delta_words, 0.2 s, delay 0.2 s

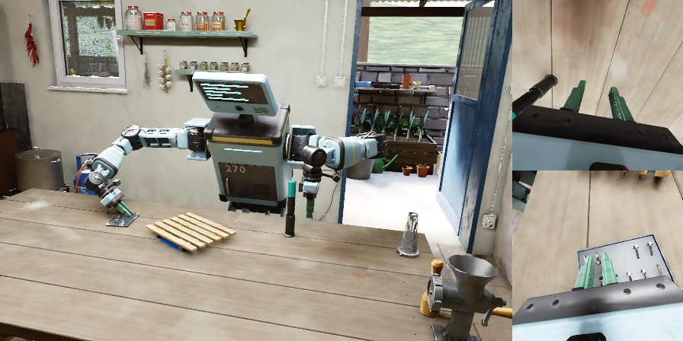R -554 672 1679, 72 70 -5, -8 0 -100, 14. L 210 519 1358, 0 100 0, -24 0 -97, 44. Base. Camera 691, 1 26 97, 100 -3 0

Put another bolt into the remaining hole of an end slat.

R down 1 close 14 L right 0 B500500500
